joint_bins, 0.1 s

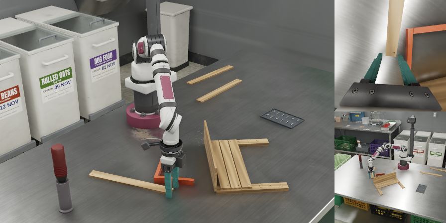R joints 37 61 68 -16 59 -73, 411 -308 13, 0 0 -100, -34 94 0, 46. Camera 1293 -1259 952, -61 65 -45, 74 67 -3

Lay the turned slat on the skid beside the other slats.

128 126 130 128 129 127 146
